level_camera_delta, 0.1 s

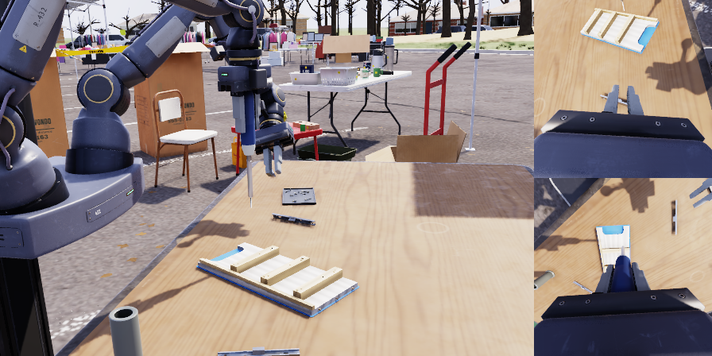R -47 179 1049, -1 100 0, 66 1 75, 31. L 4 333 1271, 1 70 -71, -91 30 28, 14. Base. Camera 1231, -1 27 96, 100 4 0

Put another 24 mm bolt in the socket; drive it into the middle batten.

R512517451500493500469 L525510536533504484497 B500500500
